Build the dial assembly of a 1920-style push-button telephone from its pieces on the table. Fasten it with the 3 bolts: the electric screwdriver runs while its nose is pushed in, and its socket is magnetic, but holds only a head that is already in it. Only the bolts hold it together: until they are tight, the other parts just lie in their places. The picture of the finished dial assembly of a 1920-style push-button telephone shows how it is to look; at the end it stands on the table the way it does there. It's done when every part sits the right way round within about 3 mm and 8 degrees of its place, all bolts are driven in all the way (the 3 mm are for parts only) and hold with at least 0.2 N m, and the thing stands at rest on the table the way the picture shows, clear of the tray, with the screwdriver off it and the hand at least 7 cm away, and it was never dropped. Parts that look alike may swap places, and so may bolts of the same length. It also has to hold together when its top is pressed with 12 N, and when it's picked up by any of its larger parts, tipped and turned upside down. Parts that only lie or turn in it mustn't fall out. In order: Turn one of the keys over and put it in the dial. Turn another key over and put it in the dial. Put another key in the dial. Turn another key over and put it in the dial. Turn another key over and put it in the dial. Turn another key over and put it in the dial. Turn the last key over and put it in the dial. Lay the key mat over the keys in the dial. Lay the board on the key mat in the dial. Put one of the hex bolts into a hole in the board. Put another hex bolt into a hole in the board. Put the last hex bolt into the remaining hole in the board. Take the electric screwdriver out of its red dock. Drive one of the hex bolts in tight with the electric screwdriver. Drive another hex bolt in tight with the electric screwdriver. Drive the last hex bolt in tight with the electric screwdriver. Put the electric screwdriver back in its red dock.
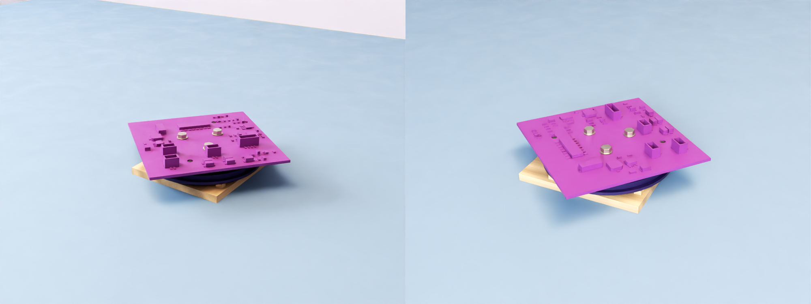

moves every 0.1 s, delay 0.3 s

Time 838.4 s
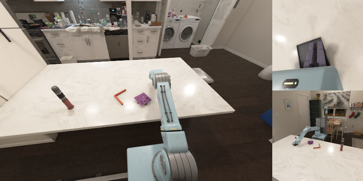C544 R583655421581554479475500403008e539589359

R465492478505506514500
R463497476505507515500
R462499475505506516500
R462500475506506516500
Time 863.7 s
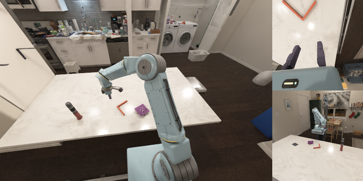C544 R452637363500600500516500401050e515549328

B500543500
B500550500
B500557500
B500561500
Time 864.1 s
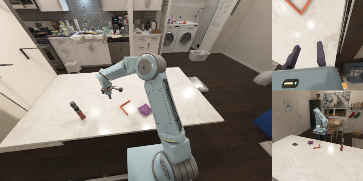C544 R451637363500600500516500401050e513549328

B500564500
B500564500
B500565500
B500563500
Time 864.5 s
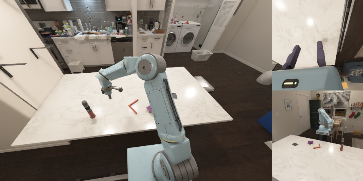C544 R452637363500600500516500401050e513549328

B500559500
B500553500
B500548500
B500541500
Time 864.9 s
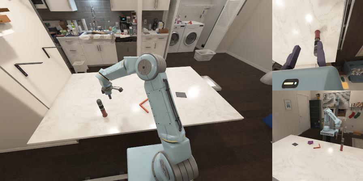C544 R452637363500600500516500401050e516549329

B500532500
B500523500
B500513500
hold
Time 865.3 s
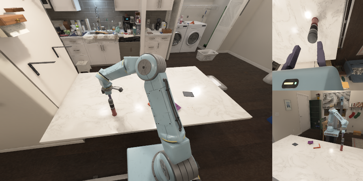C544 R452637363500600500516500401050e515549328

hold
hold
hold
hold
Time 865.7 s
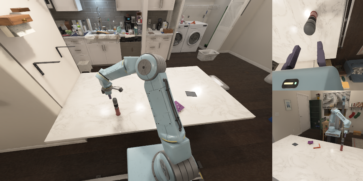C544 R452637363500600500516500401050e516549329

hold
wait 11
R499504500
R498510500
R499509500
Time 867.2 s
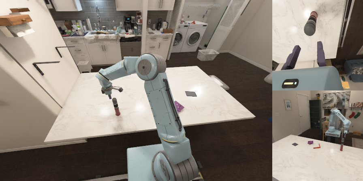C544 R452637363500600500516500401050e516549329

hold
hold
R500500500
hold
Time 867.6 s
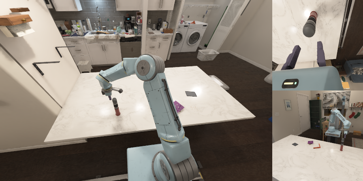C544 R451640363500600500516500401050e515550329

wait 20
R502501500
R508506500
R513512501
R513517501
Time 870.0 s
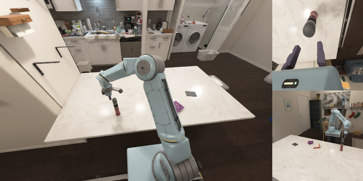C544 R452640363500600500516500401050e516550329

R509520501
R504523500
R501524500
R499522501
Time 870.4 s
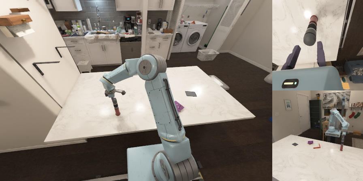C544 R457647363500600500516500401050e517551331

R499519501
R500515501
R500511501500500500460
R500506503500500499460
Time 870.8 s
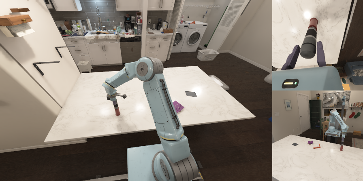C544 R457656364500600500516500401050e515556335

R499502503500500500460
R500500501500500500490
R500500501500500500490
R500500501500500500490
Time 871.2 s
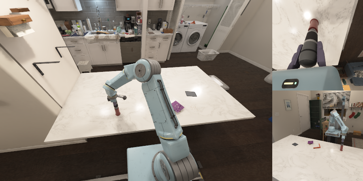C544 R457659364501600500516500401038e514558336

hold
hold
hold
hold
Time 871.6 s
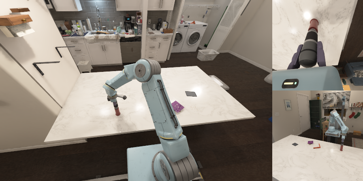C544 R456659364501600500516500401038e514558336

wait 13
R500499501
R500489501
R500476501
R500462499
R500456499
R500455500
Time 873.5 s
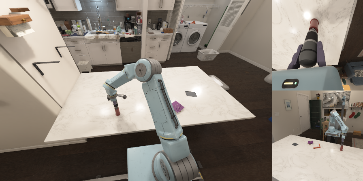C544 R457655365501600500516500401038e515555335

R501456500
R506461501
R515471501
R522483502e519489493
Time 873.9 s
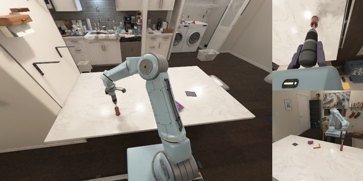C544 R457636365501600500516500401038e519547328

R526494502
R526500502
R525501502
R525500503
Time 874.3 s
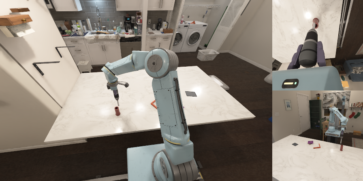C544 R465628365501600500516500401038e527542324

R526500503
R526501503
R527500503
R527500503
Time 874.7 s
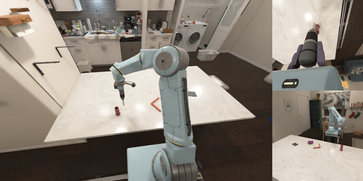C544 R477629367500600500516500401038e533539322

R526500503
R525500503
R526501503
R526501502
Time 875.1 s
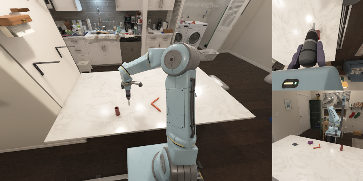C544 R488629368500600500516500401038e540537320

R527501502
R526500502
R526499502
R525500503
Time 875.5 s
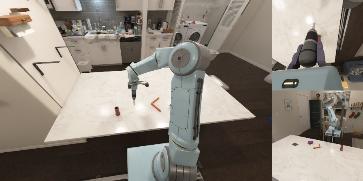C544 R500630369500600500516500401038e546535318

R526501503
R527501502
R526501502
R526500502
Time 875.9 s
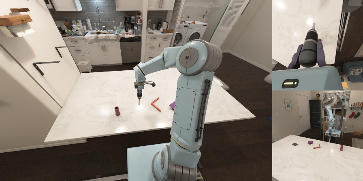C544 R512631371500600500516500401038e551534316

R527500502
R527500502
R526500503e515501497
R526500503
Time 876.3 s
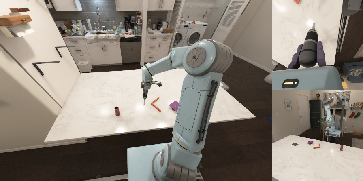C544 R523632372500600500516500401038e556534314

R527500503
R527500503
R526500503
R527500503
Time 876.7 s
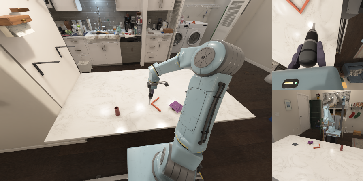C544 R535632373500600500516500401038e562534313

R527500502
R525500502
R524500503
R525500503
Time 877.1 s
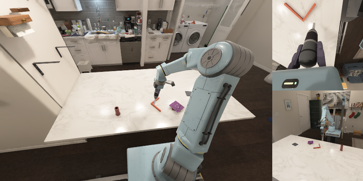C544 R547633375501600500516500401038e567534311

R526500502
R526500502
R526501503
R526501503
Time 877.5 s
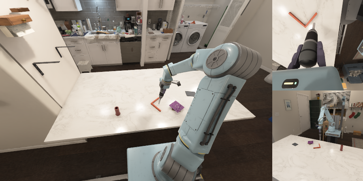C544 R558633376500600500516500401038e572535311

R527500503
R527500503
R527500502
R526499502
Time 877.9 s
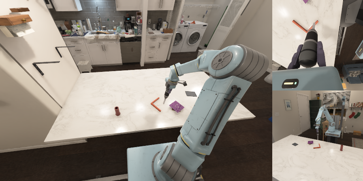C544 R570634377501600500516500401038e577537311

R525499502501500501500
R525500502
R526500501
R525500502
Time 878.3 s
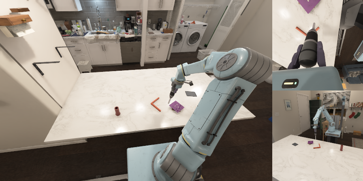C544 R581635379500600500516500401038e582539310

R525501503
R526502502
R526501502
R526501503
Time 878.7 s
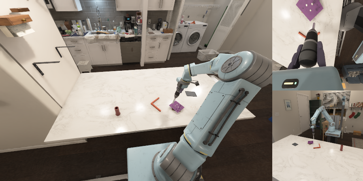C544 R591635379500600500516500401038e586541310

R524503503
R518510502
R512518501e513512505
R507520500
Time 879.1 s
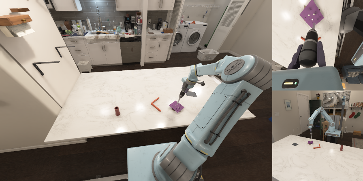C544 R604637381500600500516500401038e593545311

R503517499
R500510499
hold
hold
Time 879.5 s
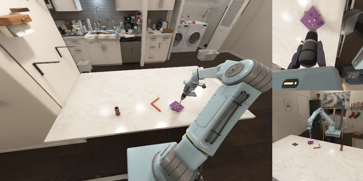C544 R607645381500600500516500401038e597550313

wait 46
R500500500
R501502500
R501504500
R502504500
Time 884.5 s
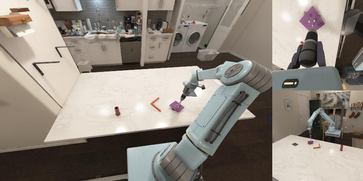C544 R607646381500600500516500401038e597550314

R502504500500500499500
R502504500
R501505500
R502505500
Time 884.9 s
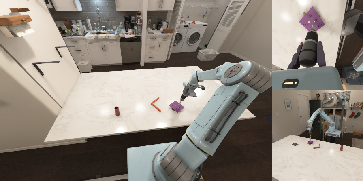C544 R608648381500600500516500401038e598551314

R502504500
R501503500
R500503500
R500503501
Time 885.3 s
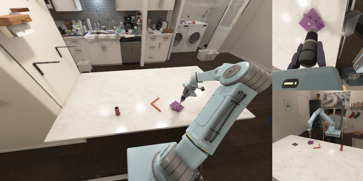C544 R609651381501600500516500401038e599553316

R500503500
R500504500
R500505500
R500504500
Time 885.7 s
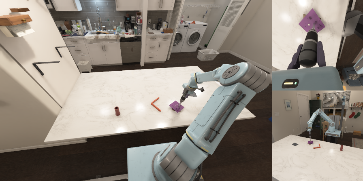C544 R609652381500600500516500401038e599553316

R500504500
R499504500
R499505501
hold
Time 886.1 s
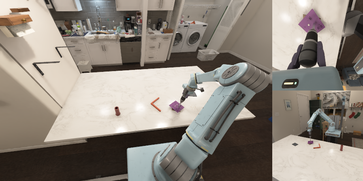C544 R609653381501600500516500401038e599554317

R500505500
R500505500
R500505500
R500506500
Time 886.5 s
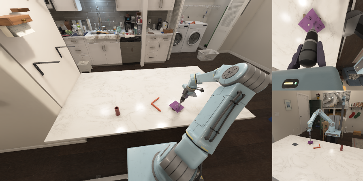C544 R609654381500600500516500401038e599554317

hold
R500506500
hold
hold
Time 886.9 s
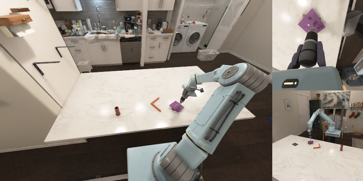C544 R609654381500600500516500401038e600554317

R500506501
hold
hold
hold
